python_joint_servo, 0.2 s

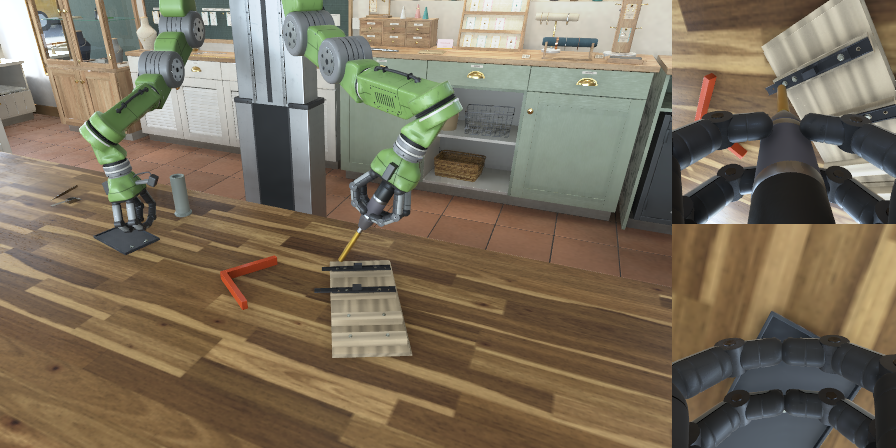R joints -14 -9 56 33 40 -97 23, 470 -53 34, -6 16 -98, 95 32 0, 0, tips 18 -7 129, 18 6 129, -18 7 129, -18 -7 129. L joints 56 21 43 25 71 -135 -97, 407 531 160, 11 -44 -89, 11 90 -43, 15, tips 19 16 130, 18 -15 131, -18 -10 130, -18 12 130. Torso joints 801. Base. Camera 1219 851 589, -80 -39 -46, -43 90 -1
right.servo_j([-0.248, -0.159, 0.979, 0.572, 0.689, -1.686, 0.408])
right.gripper.move(0.000)
right.move_thumb(0.018, -0.007, 0.129)
right.move_index(0.018, 0.006, 0.129)
right.move_middle(-0.018, 0.007, 0.129)
right.move_ring(-0.018, -0.007, 0.129)
left.servo_j([0.977, 0.368, 0.748, 0.435, 1.239, -2.362, -1.701])
left.gripper.move(0.015)
left.move_thumb(0.019, 0.016, 0.130)
left.move_index(0.018, -0.015, 0.131)
left.move_middle(-0.018, -0.010, 0.130)
left.move_ring(-0.018, 0.012, 0.130)
torso.move(0.801)
base.move(0.000, 0.000, 0.000)

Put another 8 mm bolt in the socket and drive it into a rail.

right.servo_j([-0.245, -0.185, 0.985, 0.607, 0.702, -1.672, 0.325])
right.move_thumb(0.018, -0.004, 0.128)
right.move_index(0.018, 0.002, 0.127)
right.move_middle(-0.018, 0.003, 0.127)
right.move_ring(-0.018, -0.004, 0.127)
left.servo_j([0.954, 0.332, 0.797, 0.433, 1.247, -2.378, -1.655])
left.gripper.move(0.000)
left.move_thumb(0.019, 0.010, 0.127)
left.move_index(0.019, -0.001, 0.120)
left.move_middle(-0.017, -0.005, 0.126)
left.move_ring(-0.017, 0.004, 0.126)
